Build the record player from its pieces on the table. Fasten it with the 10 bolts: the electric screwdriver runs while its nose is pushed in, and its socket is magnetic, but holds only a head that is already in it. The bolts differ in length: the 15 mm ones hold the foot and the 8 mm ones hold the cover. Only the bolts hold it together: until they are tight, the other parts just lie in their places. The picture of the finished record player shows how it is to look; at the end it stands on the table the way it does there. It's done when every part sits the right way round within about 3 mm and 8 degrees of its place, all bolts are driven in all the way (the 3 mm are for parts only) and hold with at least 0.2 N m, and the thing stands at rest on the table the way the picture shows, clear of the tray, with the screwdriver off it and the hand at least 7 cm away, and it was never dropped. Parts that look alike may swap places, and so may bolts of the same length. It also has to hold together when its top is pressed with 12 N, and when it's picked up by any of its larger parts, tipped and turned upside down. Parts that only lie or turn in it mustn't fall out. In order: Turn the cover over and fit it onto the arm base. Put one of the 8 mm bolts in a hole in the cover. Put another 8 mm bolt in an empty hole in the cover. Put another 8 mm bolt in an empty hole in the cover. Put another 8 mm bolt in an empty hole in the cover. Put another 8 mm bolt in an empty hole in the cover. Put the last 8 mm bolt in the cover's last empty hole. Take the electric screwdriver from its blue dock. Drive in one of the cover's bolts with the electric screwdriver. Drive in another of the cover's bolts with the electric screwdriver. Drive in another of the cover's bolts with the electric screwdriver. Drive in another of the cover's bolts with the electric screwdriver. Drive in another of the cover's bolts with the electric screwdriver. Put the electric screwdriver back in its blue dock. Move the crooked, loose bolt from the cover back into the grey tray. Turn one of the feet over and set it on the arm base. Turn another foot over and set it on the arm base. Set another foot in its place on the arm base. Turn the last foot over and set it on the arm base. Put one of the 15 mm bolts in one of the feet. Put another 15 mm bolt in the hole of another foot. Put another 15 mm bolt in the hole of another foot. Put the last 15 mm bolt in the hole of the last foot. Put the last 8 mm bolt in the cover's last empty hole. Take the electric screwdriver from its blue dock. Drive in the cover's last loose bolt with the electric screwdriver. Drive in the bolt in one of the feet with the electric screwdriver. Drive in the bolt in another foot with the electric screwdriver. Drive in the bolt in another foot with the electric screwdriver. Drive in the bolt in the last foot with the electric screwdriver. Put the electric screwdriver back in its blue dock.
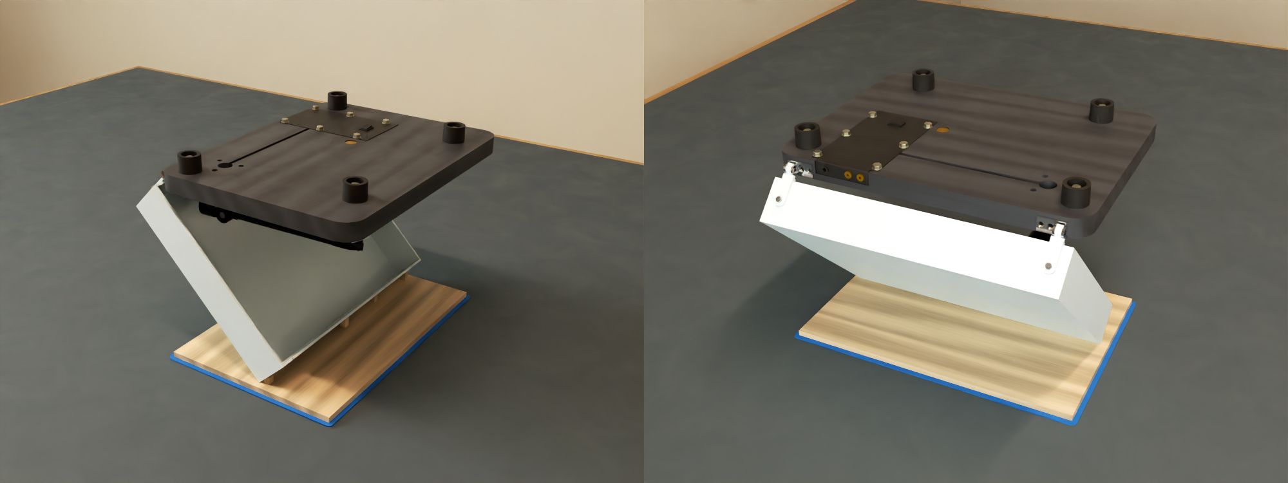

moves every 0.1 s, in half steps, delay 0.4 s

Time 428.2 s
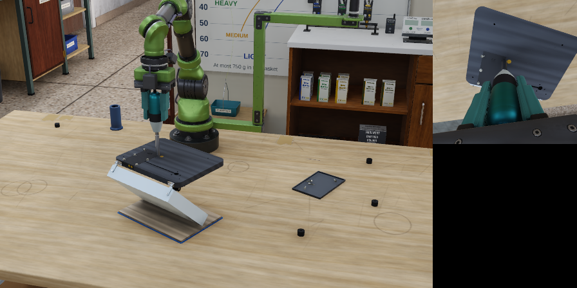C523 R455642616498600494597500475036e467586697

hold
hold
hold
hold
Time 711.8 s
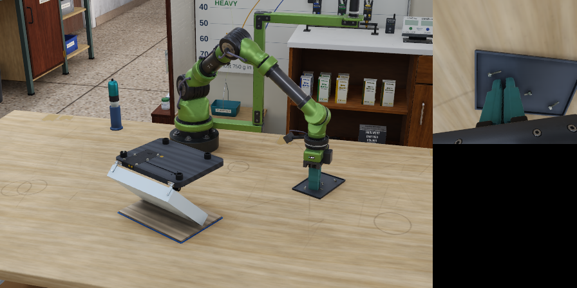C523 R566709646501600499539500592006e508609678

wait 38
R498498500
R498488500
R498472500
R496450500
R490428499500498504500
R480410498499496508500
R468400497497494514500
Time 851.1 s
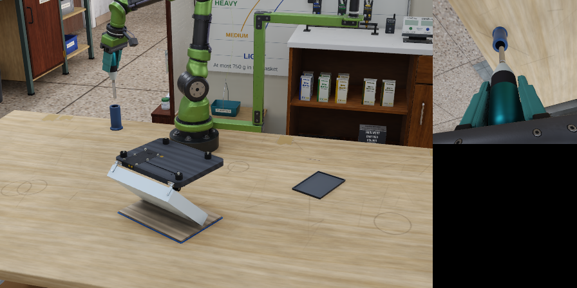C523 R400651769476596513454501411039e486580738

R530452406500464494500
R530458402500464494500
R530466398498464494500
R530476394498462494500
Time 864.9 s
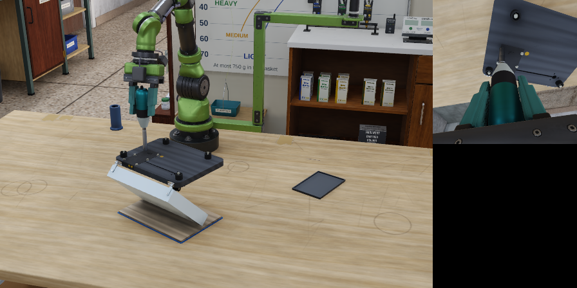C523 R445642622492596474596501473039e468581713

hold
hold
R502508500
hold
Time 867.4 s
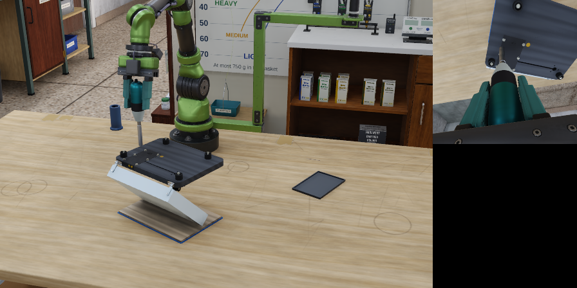C523 R441636619493596474596500473039e467582710

R491504491
R496502498
hold
hold
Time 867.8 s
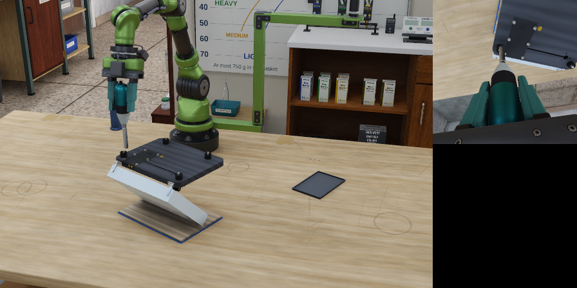C523 R433636614493596474596500473039e462584703

R500498500
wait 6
R498498500
R496498498
R496498498
hold
hold
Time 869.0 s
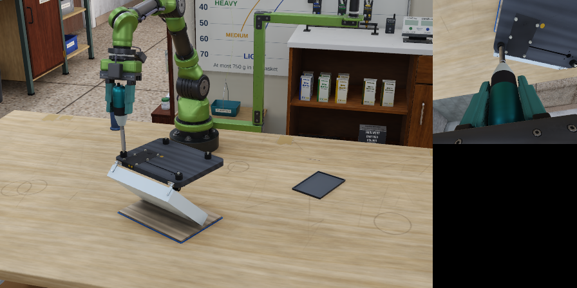C523 R432636613493596474596500473039e461585702

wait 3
R500502500
R500506500
R500508500
R500508500
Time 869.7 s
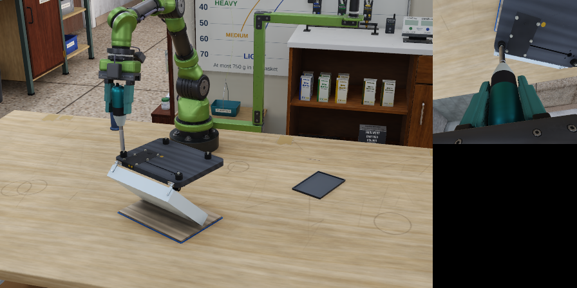C523 R432636613493596474596500473039e461585701

hold
R500508498
hold
hold
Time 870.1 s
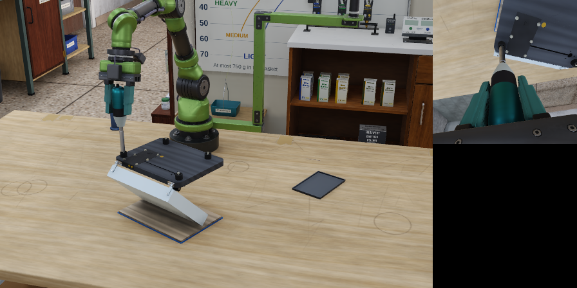C523 R432637613493596474596500473039e461585702

R500504500
R500502500
hold
hold
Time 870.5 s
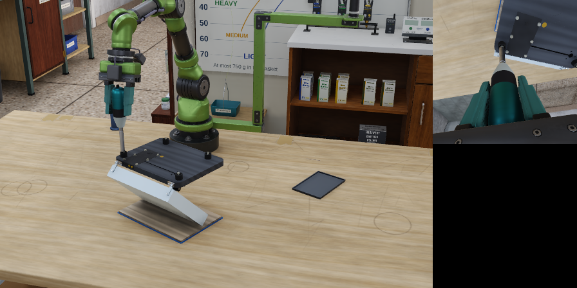C523 R432637613492596474596501473039e461585701

hold
hold
hold
hold
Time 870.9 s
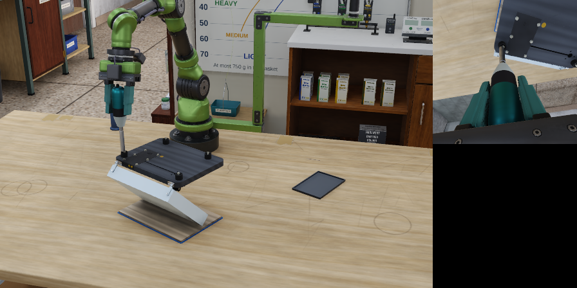C523 R432637613493596474596500473039e461585701

hold
R500506498
R500508498
hold
R500508498
hold
R498508500
hold
R500504500
R500502498
hold
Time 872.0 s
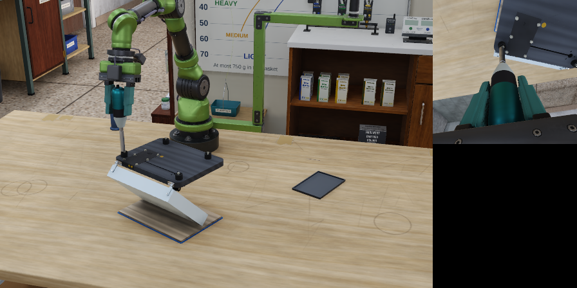C523 R432637613493596474596500473039e460585701

hold
hold
hold
hold
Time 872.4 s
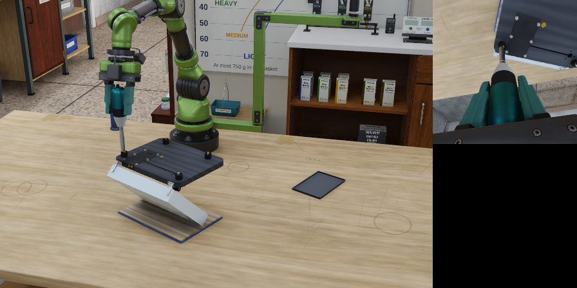C523 R432637613493596474596500473039e461585701

R500502500
R500498500
R500492500
R500484500
R500480500
R500482500
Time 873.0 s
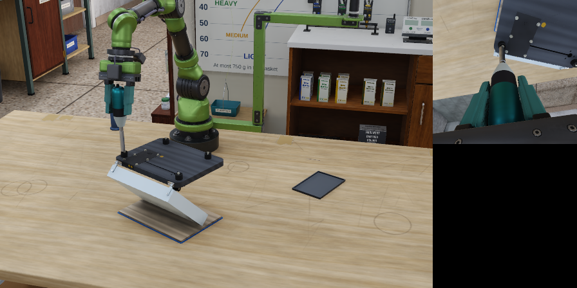C523 R432637613493596474596500473039e461585701

R500488500
hold
hold
hold
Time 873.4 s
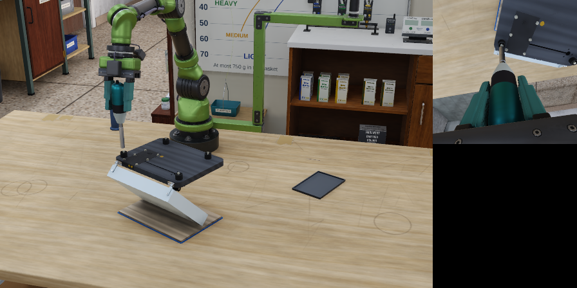C523 R432634613492596474596500473039e461585701

hold
R498498500
R497498492
R493498481
R495498484
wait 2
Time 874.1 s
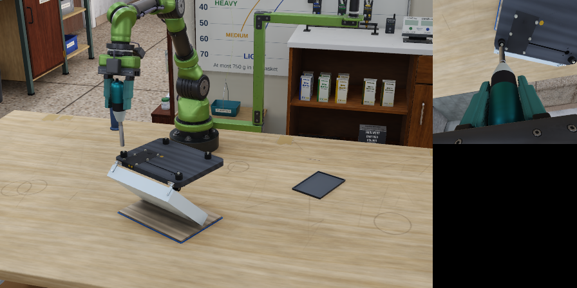C523 R431633612493596474596500473039e460585701

hold
hold
hold
hold
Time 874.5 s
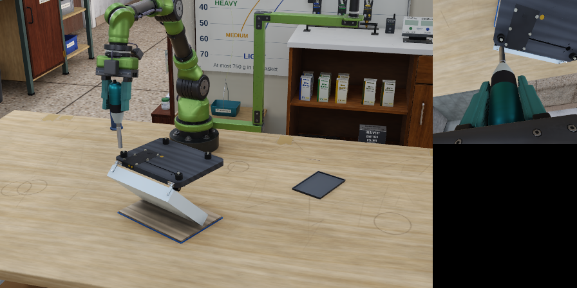C523 R431633610493596474596500473039e459587698

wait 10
R502500506
R505500516
R505502516
R503504510
R502504504
hold
hold
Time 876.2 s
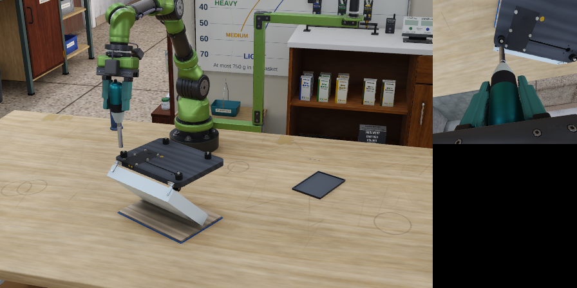C523 R431633611493596474596500473039e460586700

hold
hold
hold
hold
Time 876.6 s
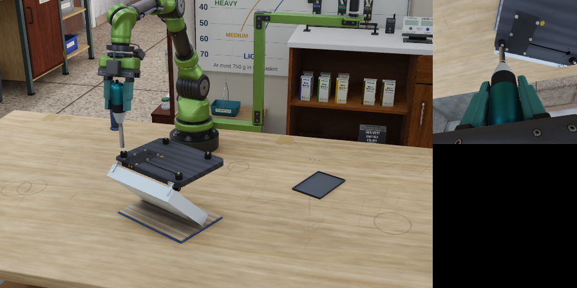C523 R431634613493596474596500473039e461585701

hold
hold
R500500500
R500502500
R500506500
R500508500
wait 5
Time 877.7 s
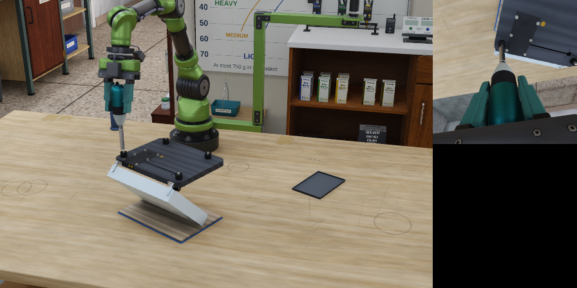C523 R431636613493596474596500473039e460585701

R500500500
R502506500
R502506500
hold
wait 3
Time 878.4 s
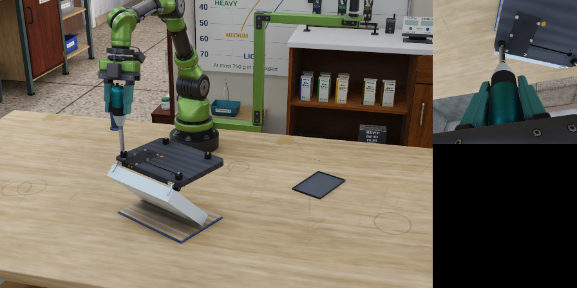C523 R432637613493596474596500473039e461585701

hold
hold
hold
hold
hold
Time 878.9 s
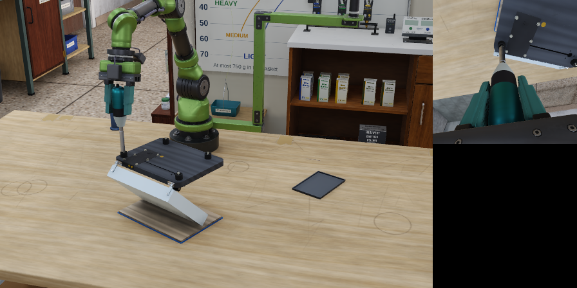C523 R432637612493596474596500473039e461585701

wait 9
R500498502
R500500502
R498504500
hold
hold
hold
R500506500
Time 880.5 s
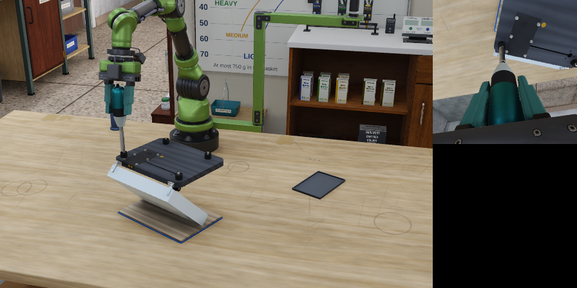C523 R432637613493596474596500473039e461585701

hold
hold
hold
R498500500
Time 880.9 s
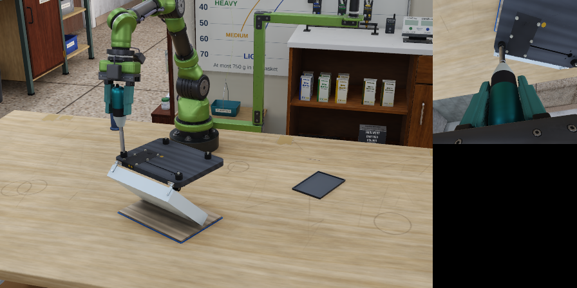C523 R432637613493596474596500473039e461585701

R498496500
R500488500
R502480498
R502480498
